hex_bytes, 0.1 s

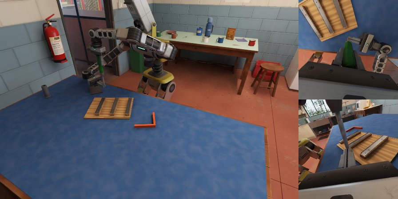R -365 640 1175, 80 19 -57, -58 0 -81, 2. L -357 452 1168, 1 100 -1, -82 1 58, 28. Base. Camera 734, 0 55 84, 100 1 0

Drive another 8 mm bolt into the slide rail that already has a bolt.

800800800800800800FFF7F18147F5800800800FFE800800800
